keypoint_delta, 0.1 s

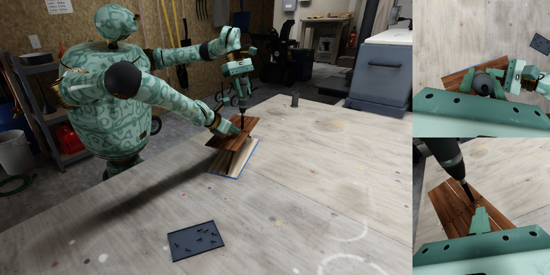R 93 453 861, 69 59 43, 53 -1 -85, 0. L 125 309 895, 21 91 -34, -85 0 -53, 31. Base. Camera 601, -3 48 87, 100 6 0

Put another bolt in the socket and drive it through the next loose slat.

R500500500497500504502500496 L498500502527499517474499484
